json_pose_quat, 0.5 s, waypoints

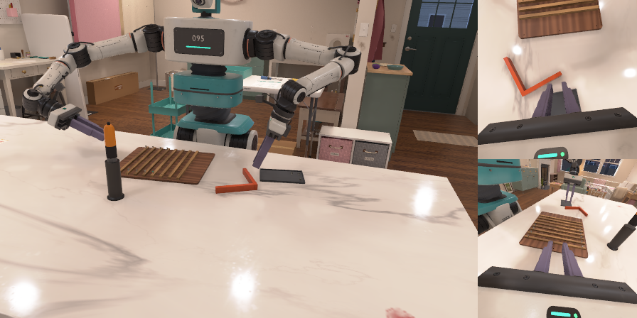R 450 -231 97, -22 87 -44, 97 24 0, 25. L 377 309 51, 6 -37 -93, -98 -19 1, 24. Base. Camera 1454 561 495, -89 -26 -37, -30 95 4
{"right": {"position": [0.450, -0.231, 0.097], "rotation": [0.417, -0.523, -0.668, -0.326], "gripper": 0.025}, "left": {"position": [0.377, 0.309, 0.051], "rotation": [0.125, 0.758, -0.624, 0.142], "gripper": 0.024}, "base": [0.000, 0.000, 0.000]}

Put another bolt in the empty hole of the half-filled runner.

{"right": {"position": [0.450, -0.230, 0.097]}, "left": {"position": [0.327, 0.421, 0.042], "rotation": [0.016, 0.779, -0.627, 0.019]}}
